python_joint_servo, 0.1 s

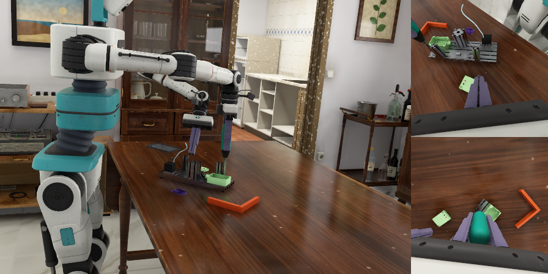R joints 88 -6 -99 49 -87 81 -125, 545 45 916, 1 0 -100, 0 -100 0, 37. L joints 66 58 -89 84 -62 66 -92, 428 234 839, -16 -57 -81, -96 27 1, 2. Torso joints 409. Base. Camera 320 -1539 1292, 9 97 -21, 99 -8 7
right.servo_j([1.528, -0.113, -1.731, 0.848, -1.512, 1.422, -2.183])
right.gripper.move(0.037)
left.servo_j([1.148, 1.016, -1.558, 1.473, -1.089, 1.156, -1.614])
left.gripper.move(0.002)
torso.move(0.409)
base.move(0.000, 0.000, 0.000)

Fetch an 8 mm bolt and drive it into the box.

right.servo_j([1.521, -0.111, -1.734, 0.850, -1.515, 1.413, -2.183])
right.gripper.move(0.000)
left.servo_j([1.139, 0.990, -1.545, 1.459, -1.072, 1.144, -1.606])
left.gripper.move(0.000)
